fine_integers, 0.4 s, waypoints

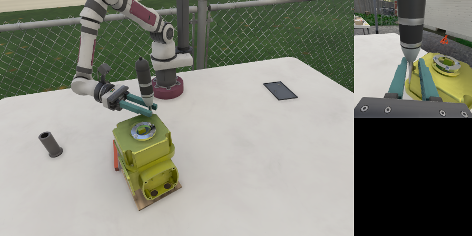R 407 -113 207, 59 80 -14, 81 -59 1, 23. Camera 866 -125 561, -74 15 -65, 22 97 -4
40691,-11277,20694,-17944,-9166,-15607,2269

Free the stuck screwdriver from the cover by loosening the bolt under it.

40762,-11328,20693,-19797,-6833,-17090,2269
